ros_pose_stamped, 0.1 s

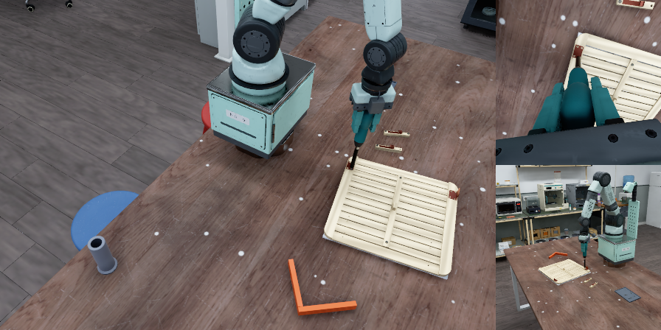R 302 5 189, -1 -1 -100, 80 60 -1, 34. Camera 485 -836 903, -37 57 -73, 84 54 0
pose: {position: {x: 0.3024, y: 0.0049, z: 0.1889}, orientation: {x: -0.448, y: -0.894, z: 0.004, w: 0.001}}
gripper: {position: 0.0343}

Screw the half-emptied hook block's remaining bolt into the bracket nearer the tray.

pose: {position: {x: 0.3025, y: 0.0050, z: 0.1926}, orientation: {x: -0.448, y: -0.894, z: 0.004, w: 0.002}}
gripper: {position: 0.0000}
